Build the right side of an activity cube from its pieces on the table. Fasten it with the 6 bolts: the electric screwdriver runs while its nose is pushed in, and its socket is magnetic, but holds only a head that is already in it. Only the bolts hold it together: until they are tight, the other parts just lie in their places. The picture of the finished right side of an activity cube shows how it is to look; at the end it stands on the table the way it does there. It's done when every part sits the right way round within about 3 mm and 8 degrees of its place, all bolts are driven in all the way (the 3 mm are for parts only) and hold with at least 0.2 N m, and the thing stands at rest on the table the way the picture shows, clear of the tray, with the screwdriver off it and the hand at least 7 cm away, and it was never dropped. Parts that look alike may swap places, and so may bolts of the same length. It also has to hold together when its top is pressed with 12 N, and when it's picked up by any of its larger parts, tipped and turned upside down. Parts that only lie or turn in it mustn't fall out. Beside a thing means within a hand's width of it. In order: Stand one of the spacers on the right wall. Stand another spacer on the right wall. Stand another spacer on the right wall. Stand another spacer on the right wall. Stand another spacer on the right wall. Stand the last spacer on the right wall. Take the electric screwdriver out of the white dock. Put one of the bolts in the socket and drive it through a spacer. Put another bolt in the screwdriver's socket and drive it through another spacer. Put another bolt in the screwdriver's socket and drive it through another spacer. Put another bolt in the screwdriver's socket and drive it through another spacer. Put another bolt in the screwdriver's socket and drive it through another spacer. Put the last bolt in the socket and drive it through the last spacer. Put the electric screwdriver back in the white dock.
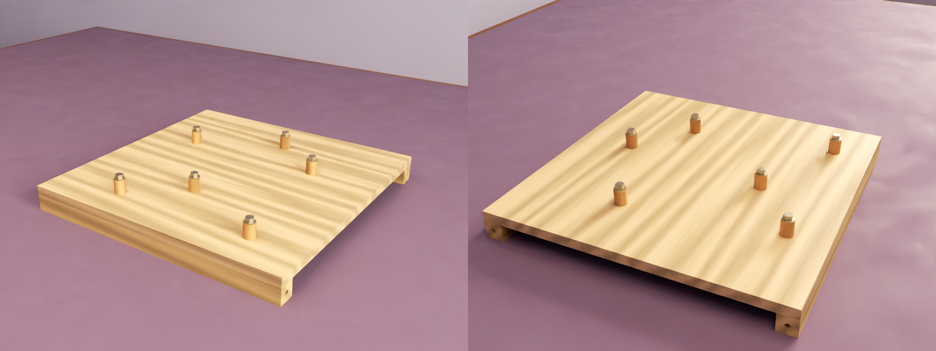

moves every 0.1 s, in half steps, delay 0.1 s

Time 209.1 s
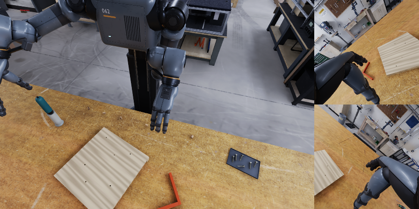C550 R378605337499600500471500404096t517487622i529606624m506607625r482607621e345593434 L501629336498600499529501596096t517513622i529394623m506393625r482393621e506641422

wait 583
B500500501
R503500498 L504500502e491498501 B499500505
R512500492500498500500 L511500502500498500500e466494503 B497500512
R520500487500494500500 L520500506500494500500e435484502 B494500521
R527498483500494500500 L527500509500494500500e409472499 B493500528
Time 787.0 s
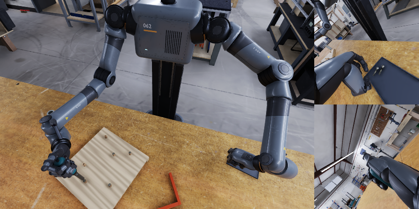C550 R435631289593478472468485406000t569594579i524542582m506538577r488531569e431639407 L594693315500600503572502431002t517467608i525440609m506456575r487460566e618602371

L509510521500472500500
L506510517498468501500
L505510511498470501500
L503512508500474500500
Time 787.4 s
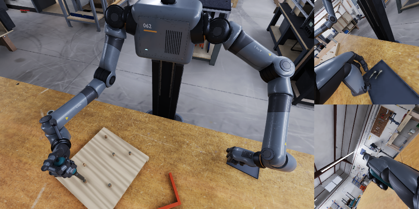C550 R435631289593478472468485406000t569594579i524542582m506538577r488531569e431639407 L595695319500600502585502447002t517467608i525440609m506456575r487460566e622601376

L502514503500484500500
L502514503
L501514502
L501512502
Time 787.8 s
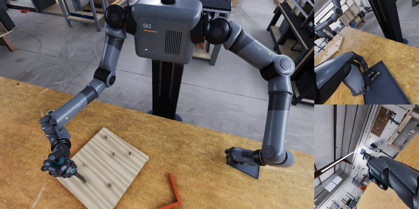C550 R435631289593478472468485406000t569594579i524542582m506538577r488531569e431639407 L595698319499600503590502456002t517467608i525440609m506456575r487460566e622602377

L498510501
L500508500
hold
Li500500501
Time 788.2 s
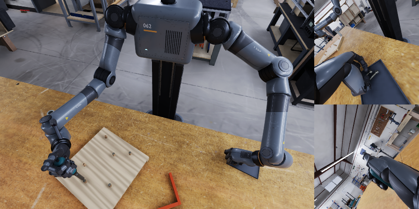C550 R435631289593478472468485406000t569594579i524542582m506538577r488531569e431639407 L595700319499600502590502456002t517467608i525441608m506456575r487460566e621603377

Lt500498500
Lt500494500i499504501
hold
Lt500496500i499505500
Lt500497500i499505500
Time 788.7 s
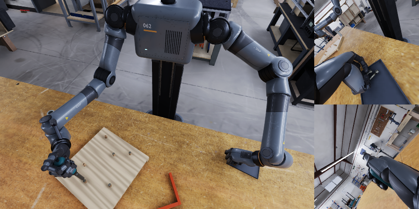C550 R435631289593478472468485406000t569594579i524542582m506538577r488531569e431639407 L595700319499600503590502456000t517462608i525445609m506456575r487460566e621603377

Lt500499500
Lt501497498i500503498m500500499r500500499
Lt501497497i500502497m500500497r500500498
Lt501495497i500504497r500500497
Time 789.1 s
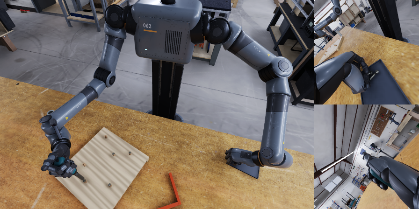C550 R435631289593478472468485406000t569594579i524542582m506538577r488531569e431639407 L595700319499600502590502456000t517461608i524447609m506456574r487460566e621603377

Lm500500497
Lt501495499i499506498m500500497r500499498
Li499506497m500500497r500499498
Lr500499498
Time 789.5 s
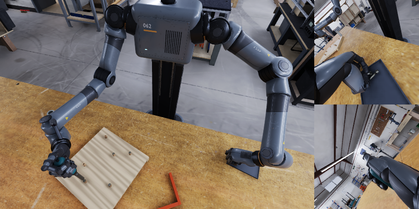C550 R435631289593478472468485406000t569594579i524542582m506538577r488531569e431639407 L595700319499600502590502456000t517460607i524447609m506456570r487459563e621603377

R506496501 L501498502m500500498r500500498
R518486505 L499484503t502497499i500504497m500500499r500500499
R534474512e505514526 L498474501501496497500m500500501e511474502
R546466520 L496472500506490491500i500505497m500500501r500500501
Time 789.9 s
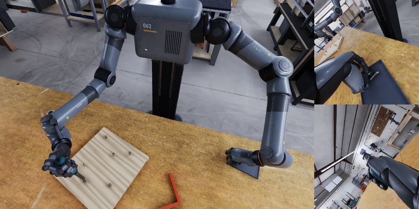C550 R437629290593478472468485406000t569594579i524542582m506538577r488531569e432641410 L595698319500600502590501456000t517460607i524447609m506456568r487459561e623600377

R554460525e504518540 L494476502511482488500t501496498i499506496
R561454527498496501500 L491482501516478485500t501495498m500500499r500500499
R566452531499494503500 L492486498517476482500i499507496
R571452533501492502500 L491488497520474483500t502494497i500507495m500500498
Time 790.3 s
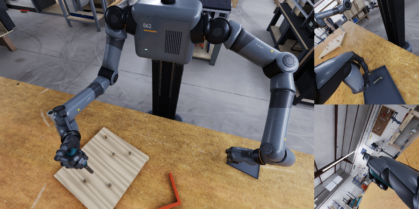C550 R449620295594478473470485406000t569594579i524542582m506538577r488531569e433644418 L594693320509599512595496469000t516460607i524447609m506456569r487459561e623597376

R575454535500490500500 L492490498520474483500i499508495
R575456535498488501500 L487490499521474484500t502493497m500500498r500499499
R574458533498488501500 L486490500522474486500
R573462531498486501500i500499495 L486490500522474486500t502497499i500505497
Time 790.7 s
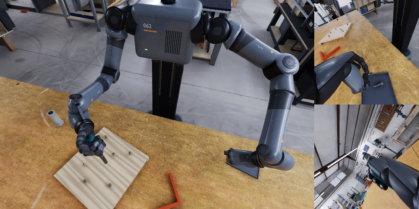C550 R466611303596479480477485404000t569594579i524542582m506538577r488531569e435646423 L592691320517594530598487487000t516460607i524447609m506456567r487458560e620598373

R573462531498486501500r500502494 L483490499523474488500i500504497m500500501r500501501
R572460534500486500500 L481492500524474489500m500500502r500501502
R573456536501486502500 L478492500522474490500m500500503
R572454537499486503500 L478490500523476492500
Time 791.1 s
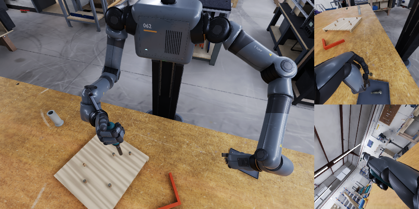C550 R482602310597478490487485402000t569594579i524542582m506538577r488531569e435646424 L588689320517585550598479503000t516460607i524447609m506456568r487459561e617600369

R570452538498486501500 L478490500524476494500r500500501
R569456536498488501500 L475492502524474494500
R568462535498490501500 L473490503526474495500
R561468532498492501500 L475490502526474495500
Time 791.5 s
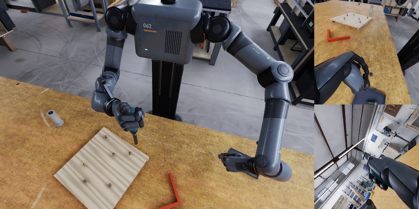C550 R497593319598479500496484401000t569594579i524542582m506538577r488531569e435646423 L582686321510573567594472517000t516460607i524447609m506456569r487459562e614602366

R550472525498494501500 L472492501525474498500i500505497
R537480517500496500500 L469494501526474500500
R524486511501496502500 L465494501526474500500
R510492505 L464492500526474500500e485506488
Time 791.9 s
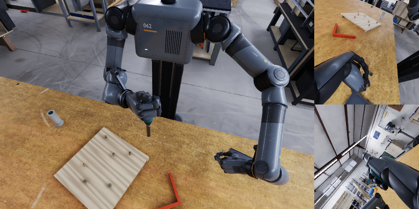C550 R507588323597478504500484401000t569594579i524542582m506538577r488531569e437646422 L575684322496558581589466529000t516460607i524447609m506456569r487459562e610605363

R502496503498500501500 L462490501525474503500
L458490501525474505500
L452490503525474505500t502498499
L447492503525474505500
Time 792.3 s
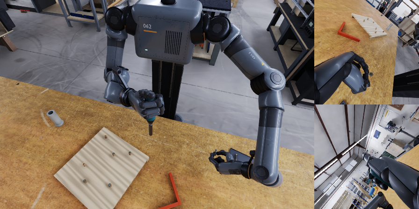C550 R508587324598478504501483401000t569594579i524542582m506538577r488531569e437647422 L566681322478541588584461539000t516460607i524447609m506456569r487459562e607608362

L443492504524474508500
L437490503524474511500
L433488503524474511500
L424490504524474511500
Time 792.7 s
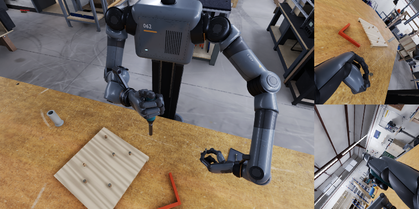C550 R508588324598478504501483401000t569594579i524542582m506538577r488531569e437647422 L552679322459523588578458547000t517460607i524448609m506456569r487459562e606611363

L415494505522474512500e495516508
L407492503520474513500
L401492502519476511500
L402492504517480511500e483536518
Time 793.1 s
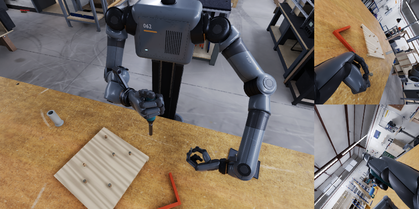C550 R508588324598478504501483401000t569594579i524542582m506538577r488531569e437647422 L532676322442504581572456554000t517461607i524448609m506456569r487459562e604616365

L404492507514482510500
L403494508511482510500
L402496506508486509500i500505496
L404496503
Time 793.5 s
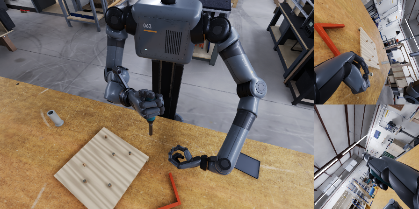C550 R508587324598478504501483401000t569594579i524542582m506538577r488531569e437647422 L511674323432491573569456558000t517461607i524448609m506456569r487459562e598623367

L412496500e461510480
L429496501
L453496502
L479496501
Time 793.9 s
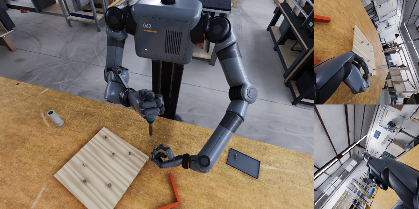C550 R507588324598478504501483401000t569594579i524542582m506538577r488531569e437647422 L493673323431489572568456559000t517461607i524448609m506456569r487459562e591625364

hold
L501500502
hold
hold
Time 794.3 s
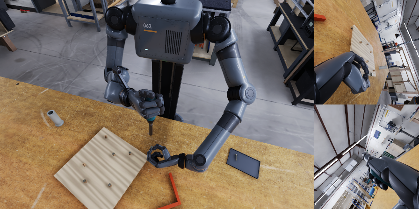C550 R508588324598478504501483401000t569594579i524542582m506538577r488531569e437647422 L492673323431490572568456559000t517461607i524448609m506456569r487459562e591625364

hold
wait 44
R500502500
R500514500501502502500 L500500500500498500500
R502528499501506502500
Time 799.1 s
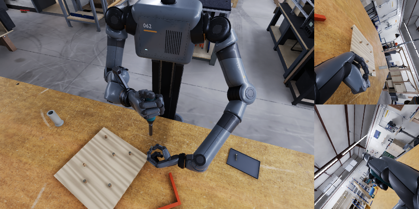C550 R508589324598478504500484401000t569594579i524542582m506538577r488531569e437647423 L492673323431490571568456559000t517461607i524448609m506456569r487459562e591625364

R502540499498510501500 L498500501502498499500
R503550498498512501500 L499498503502496499500
R502556496500514500500
R501560494501516502500i500499495 L501498502500498500500
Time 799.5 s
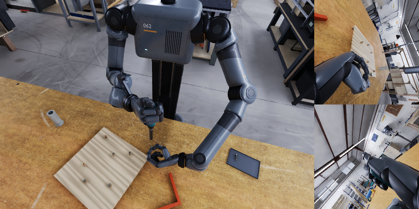C550 R508599322597478495491483402000t569594579i524542582m506538577r488531569e440649429 L492673323429490570566455560000t517461607i524448609m506456569r487459562e592625365

R502556496499512503500 L500500500500498500500
R501550497498506501500m500501494 L500500500500496500500
R500542500 L500500500
R498536501501502502500 L501500502502498499500
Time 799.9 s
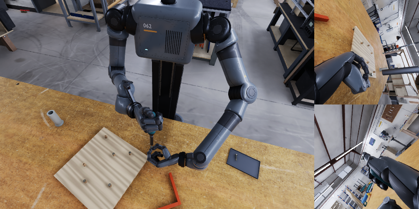C550 R508611321597478489485483403000t569594579i524541582m506538577r488531569e441649434 L492673323428490568565455562000t517461607i524448609m506456569r487459562e593625365

R499524503r500502494
R501516502
R501508502 L500498500
hold
